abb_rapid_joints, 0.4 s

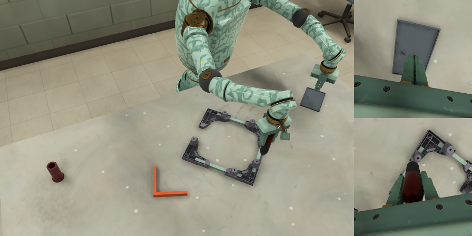R joints 89 45 -52 55 117 -137 -95, 611 -456 178, -1 1 -100, -50 -87 0, 32. L joints 89 8 -78 52 108 -109 -4, 633 80 65, 0 0 -100, 99 13 0, 2. Torso joints 234. Base. Camera 774 -1205 1086, -41 51 -75, 78 63 0
T_ROB_R: MoveAbsJ [89.0,45.0,-51.6,55.3,117.1,-137.0,-94.8], vmax, fine, tool0;
T_ROB_R: g_MoveTo 31.6;
T_ROB_L: MoveAbsJ [89.2,7.7,-78.1,51.9,108.5,-109.0,-4.4], vmax, fine, tool0;
T_ROB_L: g_MoveTo 1.6;
Set_torso [233.8];
Set_base [0.0,0.0,0.0];

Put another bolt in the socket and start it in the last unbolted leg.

T_ROB_R: MoveAbsJ [88.9,44.9,-51.6,55.0,116.8,-136.8,-95.0], vmax, fine, tool0;
T_ROB_R: g_MoveTo 0.0;
T_ROB_L: MoveAbsJ [89.1,8.1,-78.0,52.7,108.6,-108.6,-2.5], vmax, fine, tool0;
T_ROB_L: g_MoveTo 0.0;
